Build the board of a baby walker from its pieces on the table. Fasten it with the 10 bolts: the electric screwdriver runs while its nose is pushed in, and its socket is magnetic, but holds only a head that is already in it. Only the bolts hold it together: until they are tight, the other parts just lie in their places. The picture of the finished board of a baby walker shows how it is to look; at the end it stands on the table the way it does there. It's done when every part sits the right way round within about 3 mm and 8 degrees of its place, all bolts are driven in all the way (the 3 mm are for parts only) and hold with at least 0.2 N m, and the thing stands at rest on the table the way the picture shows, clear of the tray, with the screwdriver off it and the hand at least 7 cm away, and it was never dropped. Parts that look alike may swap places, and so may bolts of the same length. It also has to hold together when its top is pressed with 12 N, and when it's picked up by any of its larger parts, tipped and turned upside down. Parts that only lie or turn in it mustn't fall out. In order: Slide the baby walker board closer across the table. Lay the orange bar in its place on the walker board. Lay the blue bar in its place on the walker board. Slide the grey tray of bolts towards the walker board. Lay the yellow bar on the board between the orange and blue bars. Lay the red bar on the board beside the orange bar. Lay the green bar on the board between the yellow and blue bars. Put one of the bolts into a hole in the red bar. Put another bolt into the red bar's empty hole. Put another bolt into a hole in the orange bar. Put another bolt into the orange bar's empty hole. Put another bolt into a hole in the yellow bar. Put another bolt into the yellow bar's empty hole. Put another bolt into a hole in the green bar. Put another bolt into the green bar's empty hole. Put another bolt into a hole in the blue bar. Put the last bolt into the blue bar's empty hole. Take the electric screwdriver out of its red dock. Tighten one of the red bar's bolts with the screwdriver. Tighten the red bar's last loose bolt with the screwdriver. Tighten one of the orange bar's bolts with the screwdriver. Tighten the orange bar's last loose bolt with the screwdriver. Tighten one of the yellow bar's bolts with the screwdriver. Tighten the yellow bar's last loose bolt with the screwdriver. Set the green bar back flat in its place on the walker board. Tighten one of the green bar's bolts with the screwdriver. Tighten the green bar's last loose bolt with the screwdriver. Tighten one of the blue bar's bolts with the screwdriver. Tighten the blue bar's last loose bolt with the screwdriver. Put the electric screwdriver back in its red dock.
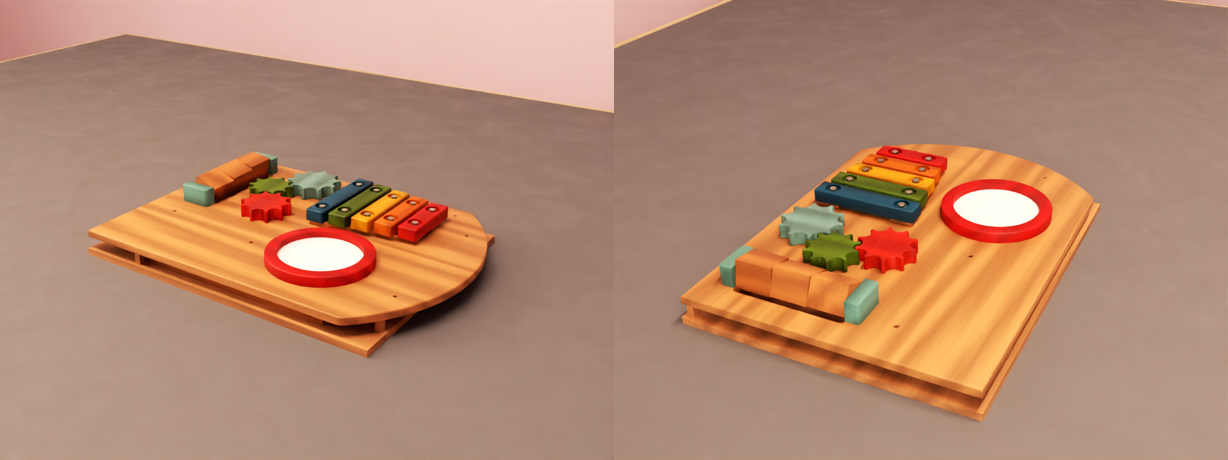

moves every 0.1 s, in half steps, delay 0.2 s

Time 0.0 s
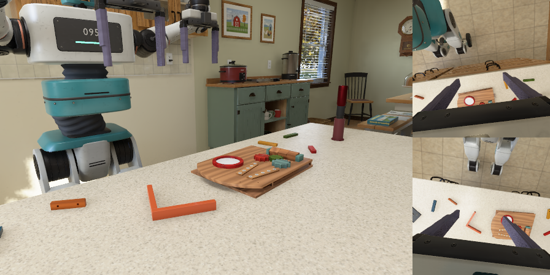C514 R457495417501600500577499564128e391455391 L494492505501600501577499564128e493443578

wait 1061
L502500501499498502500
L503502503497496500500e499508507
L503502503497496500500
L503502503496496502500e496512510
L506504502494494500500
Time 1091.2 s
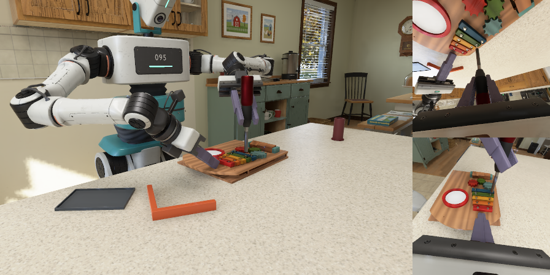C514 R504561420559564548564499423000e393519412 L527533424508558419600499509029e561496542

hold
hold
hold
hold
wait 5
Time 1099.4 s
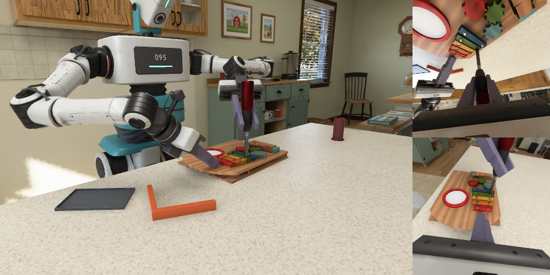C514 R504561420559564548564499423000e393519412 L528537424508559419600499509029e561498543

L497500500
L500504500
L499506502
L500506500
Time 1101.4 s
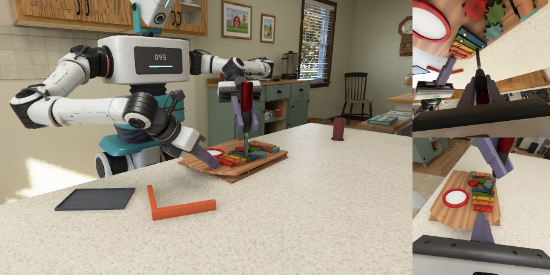C514 R504561420559564548564499423000e393519412 L527537424508558419600499509029e561499543

hold
hold
hold
hold
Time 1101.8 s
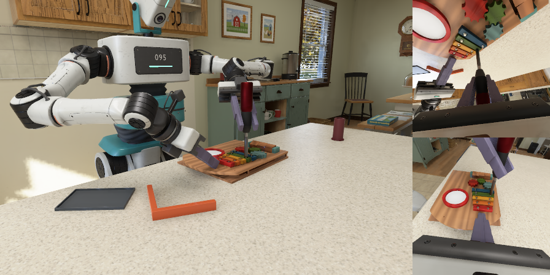C514 R504561420559564548564499423000e393519412 L527537424508558419600499509029e561499543

hold
hold
hold
hold
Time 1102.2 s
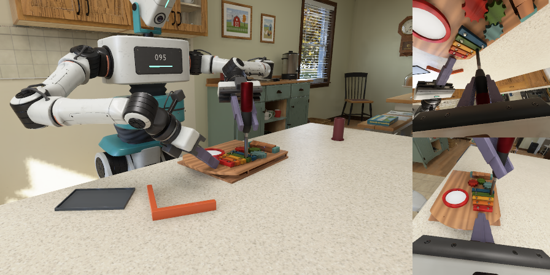C514 R504561420559564548564499423000e393519412 L527538424508558419600499509029e561499543

hold
L501510498
hold
L500510500
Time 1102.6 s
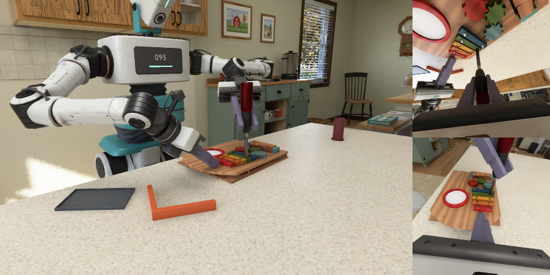C514 R504561420559564548564499423000e393519412 L527538424508558419600499509029e561499543

hold
hold
L500512500
hold
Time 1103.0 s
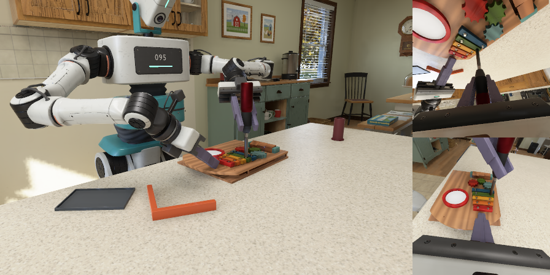C514 R504561420559564548564499423000e393519412 L527538424508558419600499509029e561499543

L500510500
hold
hold
hold
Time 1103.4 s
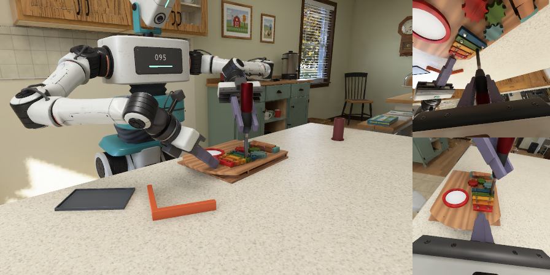C514 R504561420559564548564499423000e393519412 L527538424508558419600499509029e561499543

hold
hold
hold
hold
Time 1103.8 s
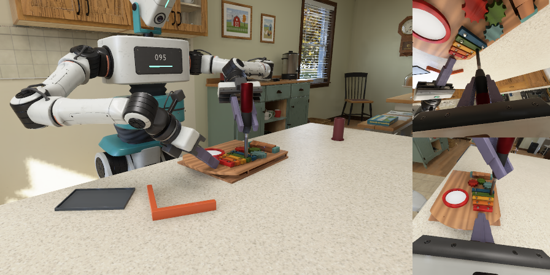C514 R504561420559564548564499423000e393519412 L527538424508558419600499509029e561499543

hold
hold
hold
hold
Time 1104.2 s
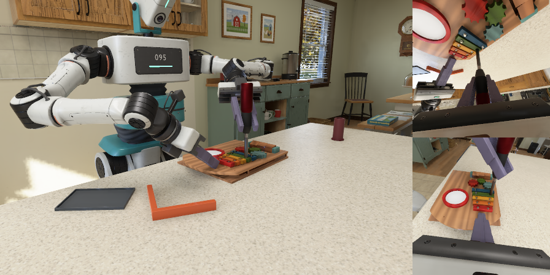C514 R504561420559564548564499423000e393519412 L527538424508558419600499509029e561499543

hold
hold
hold
hold
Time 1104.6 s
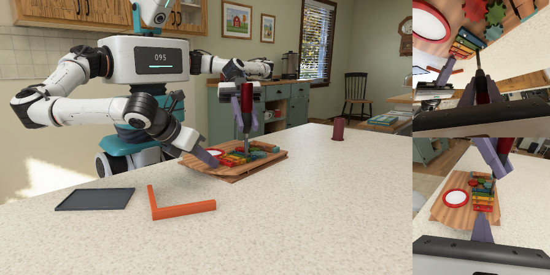C514 R504561420559564548564499423000e393519412 L527538424508558419600499509029e561499543

hold
hold
hold
hold
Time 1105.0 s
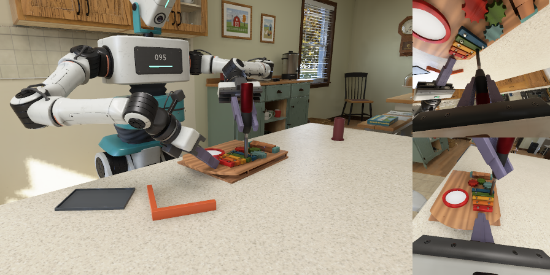C514 R504561420559564548564499423000e393519412 L527538424508558419600499509029e561499543

hold
hold
hold
hold
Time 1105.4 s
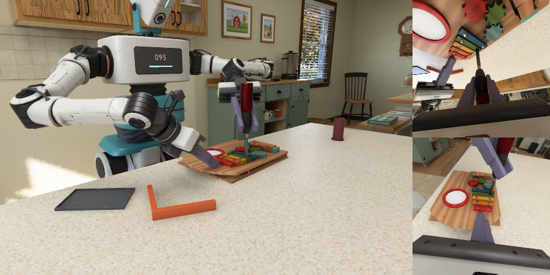C514 R504561420559564548564499423000e393519412 L527538424508558419600499509029e561499543

hold
hold
hold
hold
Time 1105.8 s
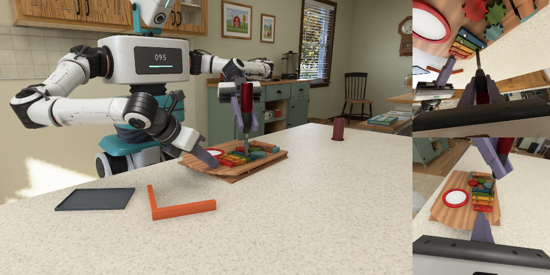C514 R504561420559564548564499423000e393519412 L527538424508558419600499509029e561499543

hold
hold
hold
hold
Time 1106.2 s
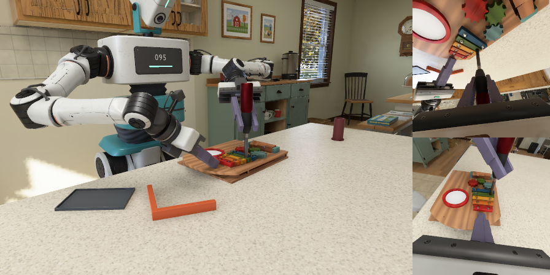C514 R504561420559564548564499423000e393519412 L527538424508558419600499509029e561499543

hold
hold
hold
hold
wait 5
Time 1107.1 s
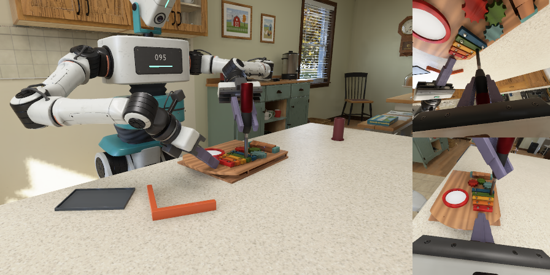C514 R504561420559564548564499423000e393519412 L527538424508558419600499509029e561499543

hold
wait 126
L500510500
hold
hold
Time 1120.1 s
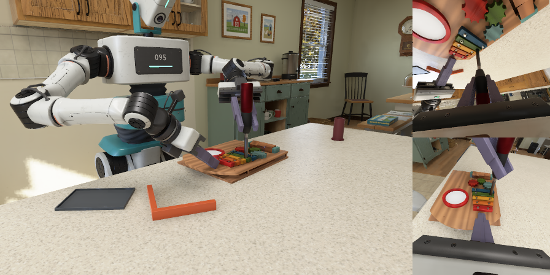C514 R504561420559564548564499423000e393519412 L527538424508558419600499509029e561499543

L501510498
hold
L500510497
hold
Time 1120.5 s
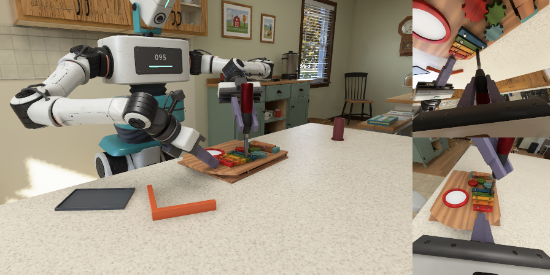C514 R504561420559564548564499423000e393519412 L527538424508558419600499509029e561499543

hold
hold
L500510500
hold
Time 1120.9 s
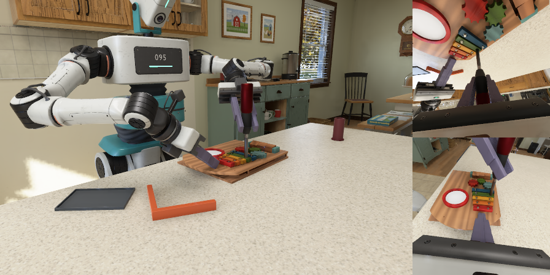C514 R504561420559564548564499423000e393519412 L527538424508559419600499509029e561499543

L501512498
hold
hold
hold
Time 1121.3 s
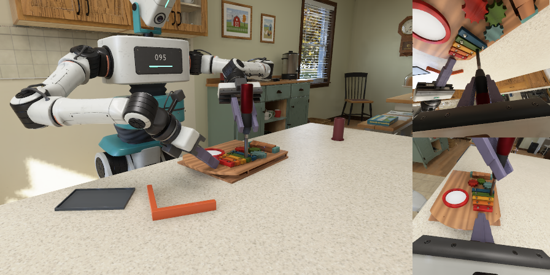C514 R504561420559564548564499423000e393519412 L527539424508558419600499509029e561500543

hold
hold
L500510500
hold
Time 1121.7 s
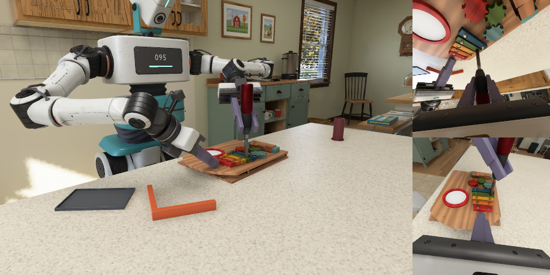C514 R504561420559564548564499423000e393519412 L527539424508558419600499509029e561500543

L501512498
hold
L500512500
hold
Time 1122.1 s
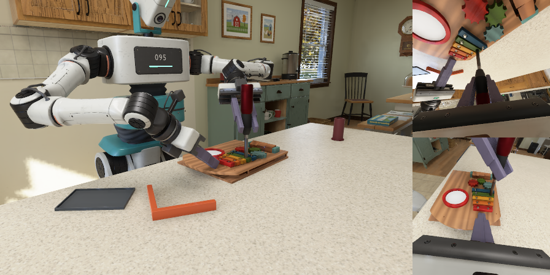C514 R504561420559564548564499423000e393519412 L527539424509558419600499510029e561500543

hold
hold
hold
hold
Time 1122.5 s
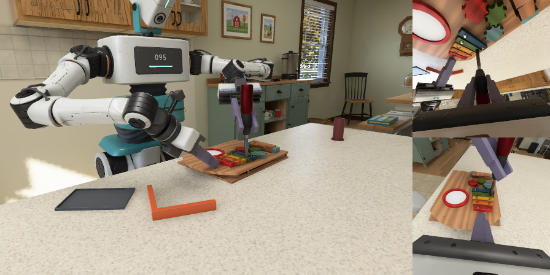C514 R504561420559564548564499423000e393519412 L527539424508558419600499509029e561500543

hold
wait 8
L501508498
L502498501
L502488501
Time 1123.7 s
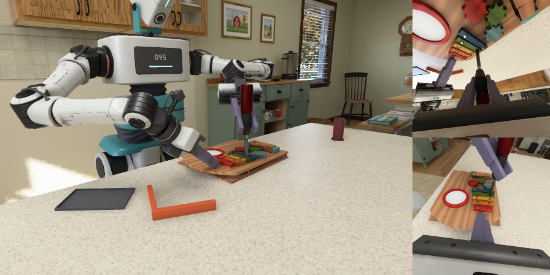C514 R504561420559564548564499423000e393519412 L527539424508558419600499509029e561500543

L499476502
L492464509
L477474523
L467490532
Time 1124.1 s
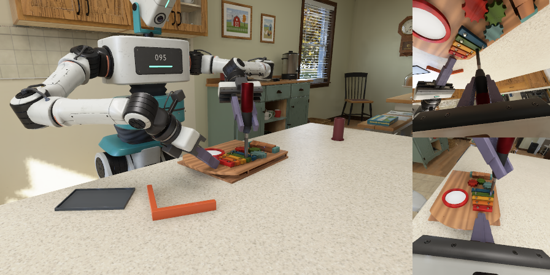C514 R504561420559564548564499423000e393519412 L527534425508559419600499509029e561497543

L464498538
L470498535
L477498523
L485500511
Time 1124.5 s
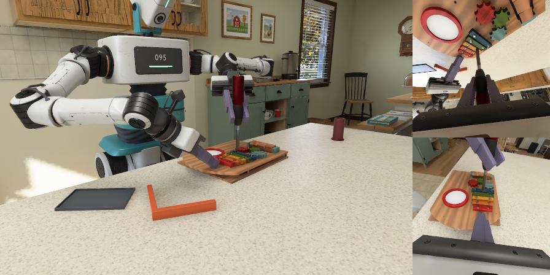C514 R504561420559564548564499423000e393519412 L519533433508558419600499509029e562498546

L493500505
hold
hold
hold
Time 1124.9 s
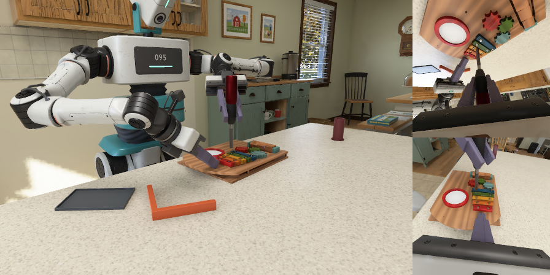C514 R504561420559564548564499423000e393519412 L518533434508558419600499509029e562498546

hold
hold
hold
hold
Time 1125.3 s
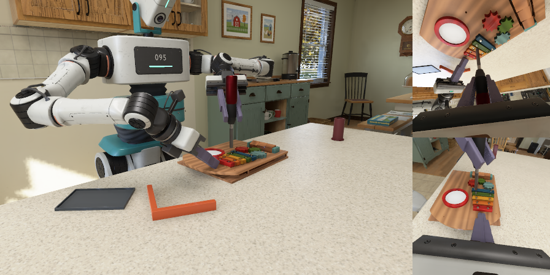C514 R504561420559564548564499423000e393519412 L518533434508558419600499509029e562498546

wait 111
L500502500
L500508500
L501512498
L501510498
L500508500
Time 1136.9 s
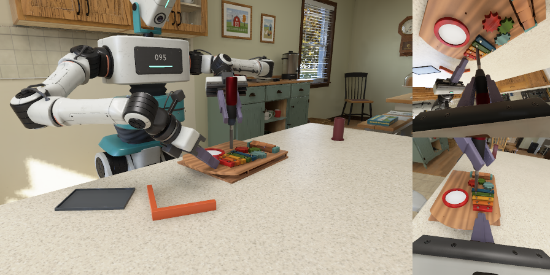C514 R504561420559564548564499423000e393519412 L518535434508558419600499509029e562499546

hold
L500504500
hold
L500504500
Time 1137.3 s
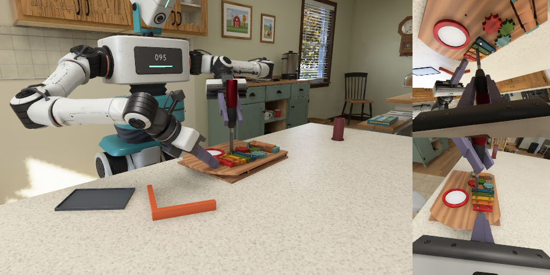C514 R504561420559564548564499423000e393519412 L518536434508558419600499509029e561500546

L500504500
L500506500
L500508500
L500510500
